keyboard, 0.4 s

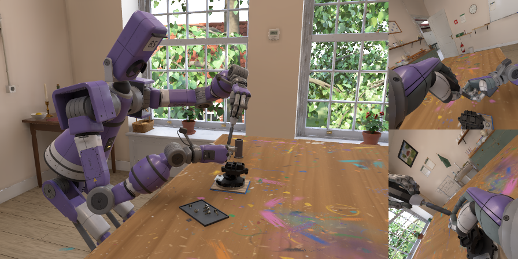R 129 329 1122, 57 10 81, 82 -1 -58, 0, tips 18 39 107, 19 54 107, 7 45 63, -10 43 56. L 150 212 1156, -21 92 -34, -22 29 93, 22, tips 16 -27 124, 24 -62 125, 7 -64 126, -10 -44 56. Base. Camera 1256, 0 22 97, 100 1 0

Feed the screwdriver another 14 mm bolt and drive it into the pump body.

R> thumb 0 1 -1 L> a1 r1 s1 k3 e16 l6 x15
